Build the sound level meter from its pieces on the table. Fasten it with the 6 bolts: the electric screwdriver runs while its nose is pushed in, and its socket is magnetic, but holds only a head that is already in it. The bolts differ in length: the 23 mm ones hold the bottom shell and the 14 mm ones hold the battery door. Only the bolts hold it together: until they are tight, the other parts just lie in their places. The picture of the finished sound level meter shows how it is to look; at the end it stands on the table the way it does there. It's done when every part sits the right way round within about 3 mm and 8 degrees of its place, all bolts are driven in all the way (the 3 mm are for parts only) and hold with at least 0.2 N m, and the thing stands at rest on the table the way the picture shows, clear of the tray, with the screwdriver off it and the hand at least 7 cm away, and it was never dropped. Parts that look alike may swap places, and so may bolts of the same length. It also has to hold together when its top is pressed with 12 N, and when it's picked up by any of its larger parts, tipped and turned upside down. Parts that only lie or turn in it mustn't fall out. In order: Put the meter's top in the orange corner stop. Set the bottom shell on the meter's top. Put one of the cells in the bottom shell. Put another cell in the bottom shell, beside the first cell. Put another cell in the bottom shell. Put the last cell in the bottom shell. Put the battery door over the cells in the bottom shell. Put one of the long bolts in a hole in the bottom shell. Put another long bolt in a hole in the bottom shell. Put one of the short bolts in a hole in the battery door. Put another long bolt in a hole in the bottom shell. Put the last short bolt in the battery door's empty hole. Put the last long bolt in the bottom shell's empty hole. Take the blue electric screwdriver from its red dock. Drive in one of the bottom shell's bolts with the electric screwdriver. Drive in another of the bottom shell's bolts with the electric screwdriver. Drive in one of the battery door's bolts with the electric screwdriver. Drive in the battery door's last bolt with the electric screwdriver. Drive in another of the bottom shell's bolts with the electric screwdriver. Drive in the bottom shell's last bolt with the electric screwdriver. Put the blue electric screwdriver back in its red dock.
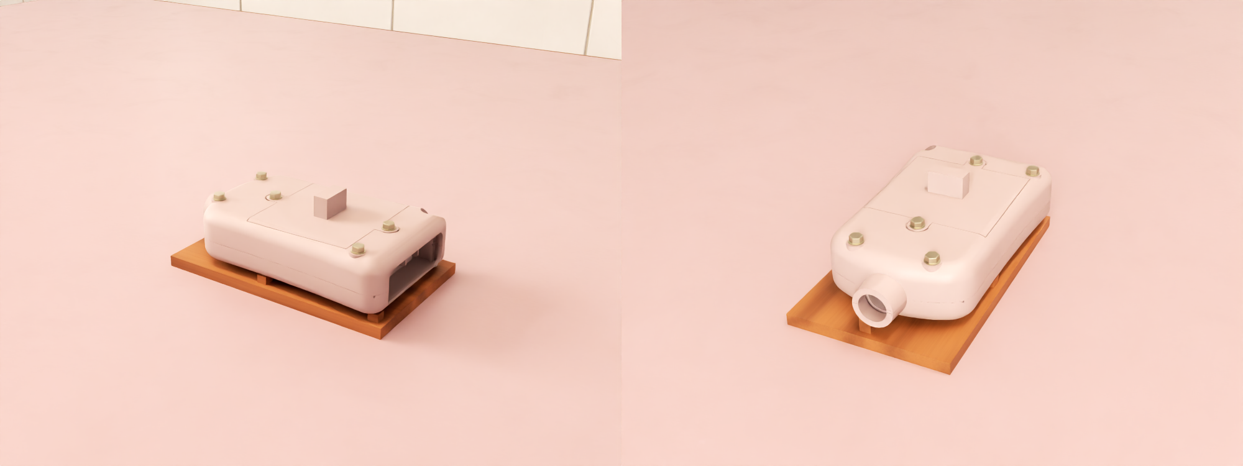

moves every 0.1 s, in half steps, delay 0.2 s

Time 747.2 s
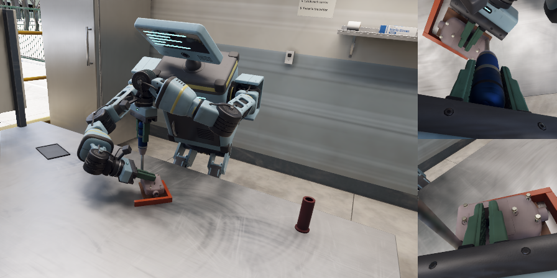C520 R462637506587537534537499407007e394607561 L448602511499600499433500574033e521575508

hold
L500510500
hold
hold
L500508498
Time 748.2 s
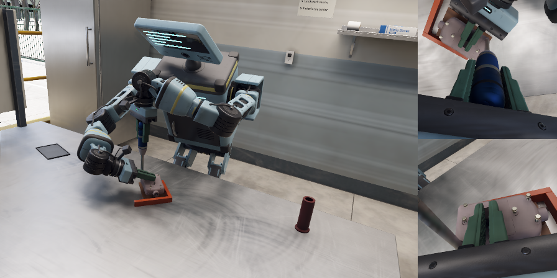C520 R462637506587537534537499407007e394607561 L448603511499600499433500574033e521575508

hold
hold
hold
hold
hold
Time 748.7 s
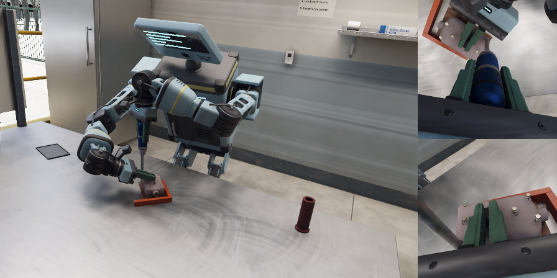C520 R462637506587537534537499407007e394607561 L448603511499600499433500574033e521575508

L500510500
hold
hold
hold
hold
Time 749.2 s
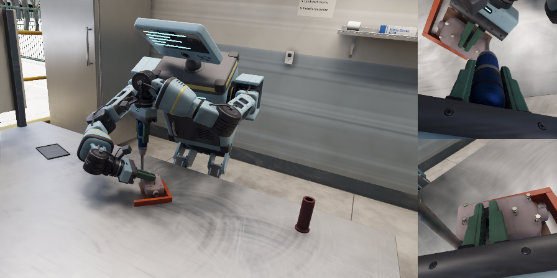C520 R462637506587537534537499407007e394607561 L448603511499600499432500573033e521575508

hold
hold
hold
L500510498
hold
hold
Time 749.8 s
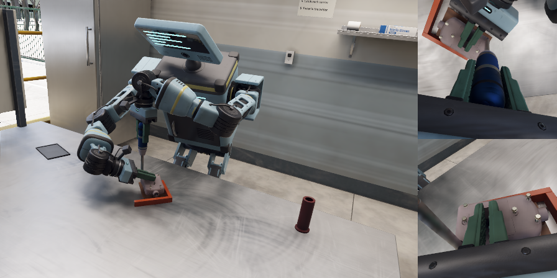C520 R462637506587537534537499407007e394607561 L448603511499600499433500574033e521575508

hold
hold
hold
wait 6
Le487546512
L500508498
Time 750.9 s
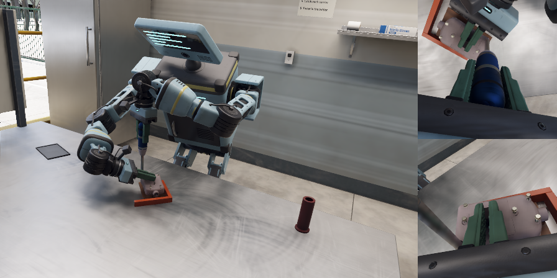C520 R462637506587537534537499407007e394607561 L448603511499600499433500574033e521575508

L500506498
L500500498e505490495
L500492498e508478493
L500484498
L504472499e507464495
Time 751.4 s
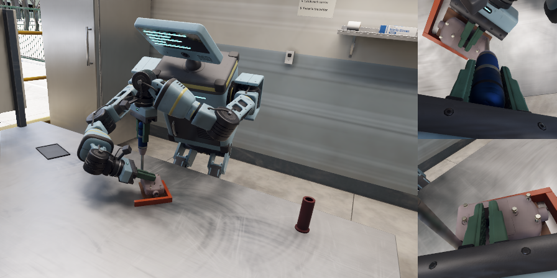C520 R462637506586537534537499407007e394607561 L448602511499600500433500574033e520578509

L512466503e516454491
L524474503e529460488
L536486506e540470486
L534496505e539480488
L526506504e530490492
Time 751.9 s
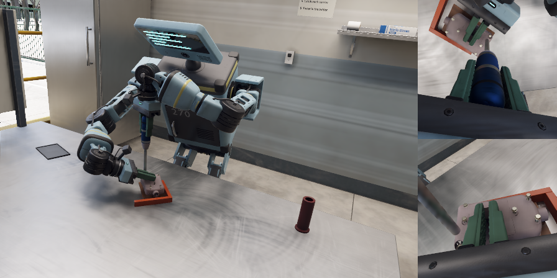C520 R462637506586537534537499407007e394607561 L454596512499600499433500574033e526569507

L512508501e517490496
L504506499
hold
hold
hold
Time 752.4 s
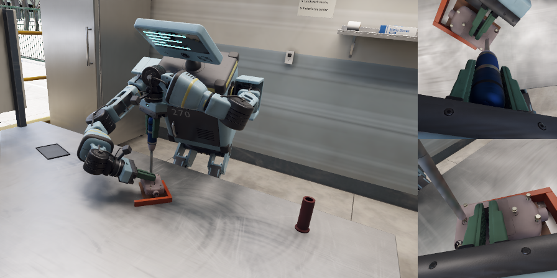C520 R462637506586537534537499407007e394607561 L457598513499600499433500574033e530567505

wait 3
L500502500
L500506500
L500506500
L500504498
L500506498
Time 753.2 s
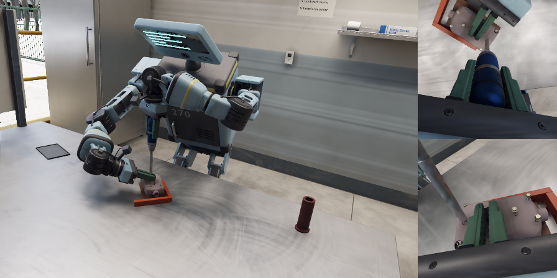C520 R462637506586537534537499407007e394607561 L457599513499600499433500574033e530567505

L500508500
hold
L500508500
hold
L500508498
hold
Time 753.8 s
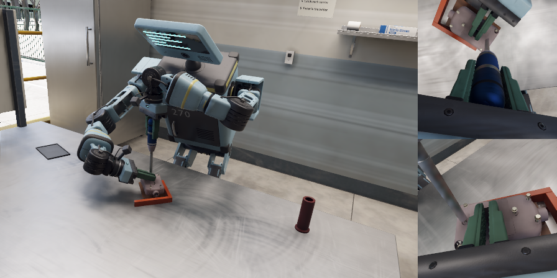C520 R462637506586537534537499407007e394607561 L457599513499600499433500574033e530568505

hold
L500506500
L500508500
hold
hold
L500508498
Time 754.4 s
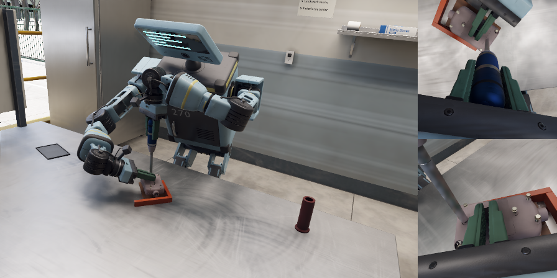C520 R462637506586537534537499407007e394607561 L457600513499600499433500574033e530568505

hold
hold
hold
Le485550505
hold
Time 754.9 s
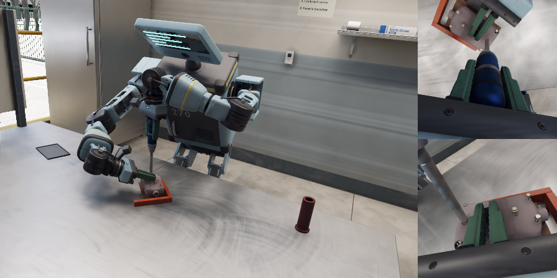C520 R462637506587537534537499407007e394607561 L457600513499600499433500574033e531568505

L498504500
L500494500e502488500
L500492500
hold
hold
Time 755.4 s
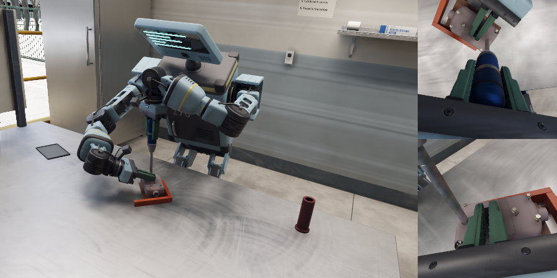C520 R462637506586537534537499407007e394606561 L457599513499600499433500574033e529572506

hold
hold
hold
hold
L500502498
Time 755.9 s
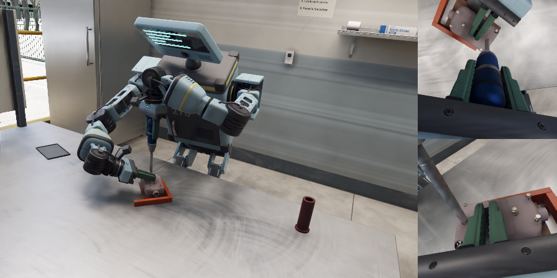C520 R462637506586537534537499407007e394606561 L457599513499600499433500574033e529572506

L500506498
L500508500
hold
L498508500
hold
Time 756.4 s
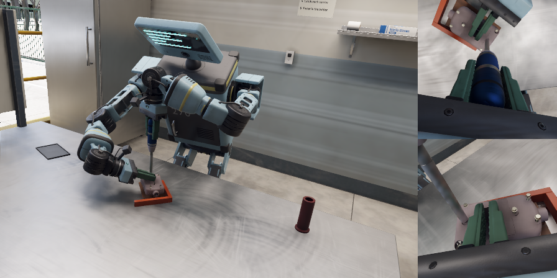C520 R462637506586537534537499407007e394606561 L457600513499600499433500574033e529573506

L500508498
L500508498
hold
L498508500
hold
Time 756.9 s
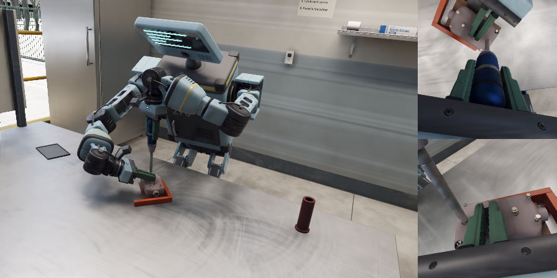C520 R462637506586537534537499407007e394606561 L457600513499600500433500574033e529573506

L500508500
L500510498
hold
hold
hold
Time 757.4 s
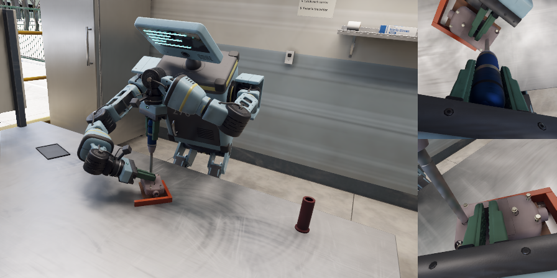C520 R462637506586537534537499407007e394606561 L457600513499600499433500574033e529573506

hold
hold
Le491530504
hold
L500508500
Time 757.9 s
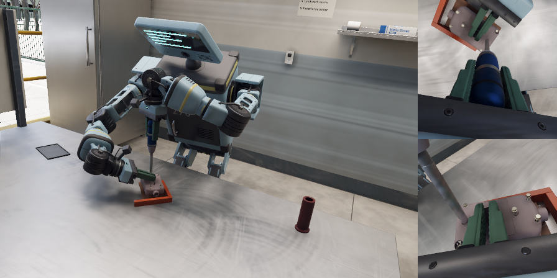C520 R462637506586537534537499407007e394606561 L457600513499600499433500574033e528575506

L500508500
hold
hold
L500510500
hold
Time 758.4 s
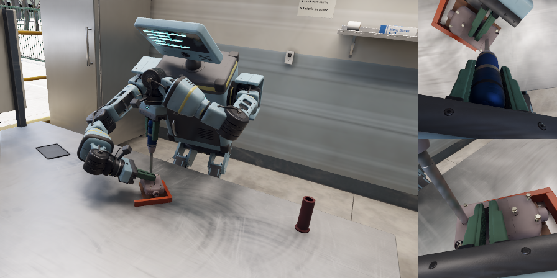C520 R462637506587537534537499407007e394606561 L457600513499600499432500574033e528576506

hold
hold
hold
L500510500
hold
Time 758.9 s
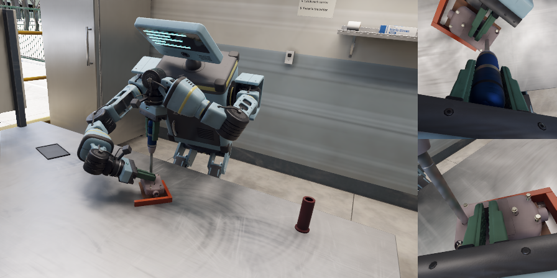C520 R462637506587537534537499407007e394606561 L457601513499600499432500574033e528577506

hold
hold
L500510498
hold
hold
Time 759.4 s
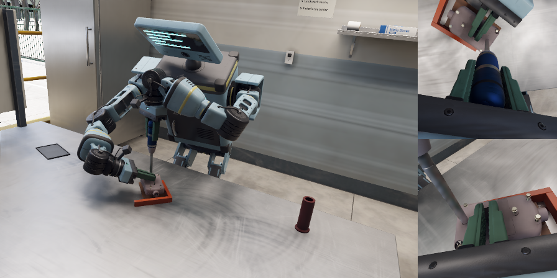C520 R462637506587537534537499407007e394606561 L457601513499600499433500574033e528577506

L500510500
hold
hold
hold
hold
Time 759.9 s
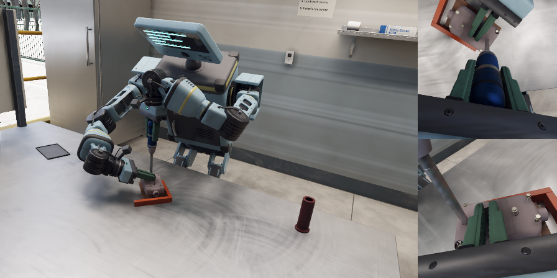C520 R463637506587537534537499407007e394606561 L457601513499600499432500574033e528577506

hold
L500510500
hold
hold
hold
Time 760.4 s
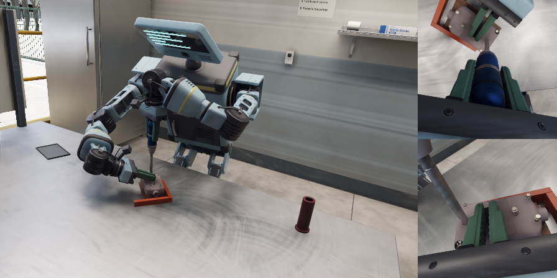C520 R463637506587537534537499407007e394606561 L457601513499600499432500574033e528577506

hold
hold
L500510500
hold
hold
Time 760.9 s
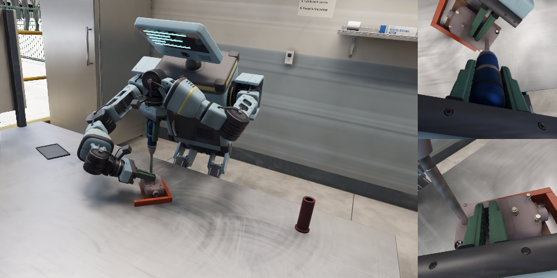C520 R463637506587537534537499407007e394606561 L457601513499600499432500573033e528577506

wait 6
L500510500
hold
hold
hold
hold
Le495520503
hold
hold
L500506498e504494499
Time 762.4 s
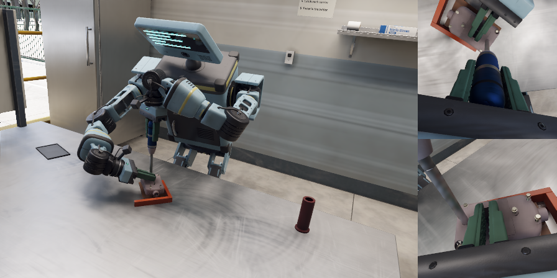C520 R463637506587537534537499407007e394607561 L457601513499600499432500574033e527579507

L500500498
L500492500e505480495
L500484500e505470495
L500472500e507458497
L500458500e507446497
